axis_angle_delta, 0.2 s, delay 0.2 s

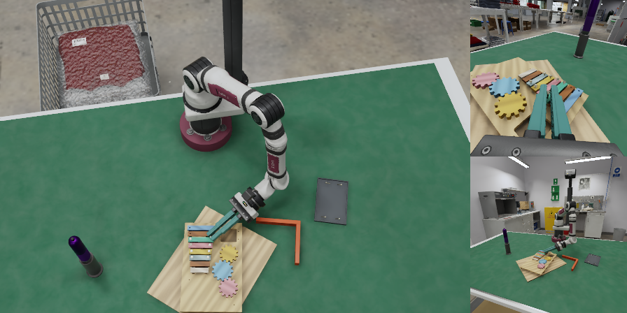R 396 -31 60, 45 -84 -30, -88 -48 1, 6. Camera 978 -49 1504, -50 7 -87, 16 99 -1

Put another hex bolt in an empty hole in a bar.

position: 0.0 0.0 -0.3; rotation: 0.98 0.17 -0.12 0.1; gripper: 0.0
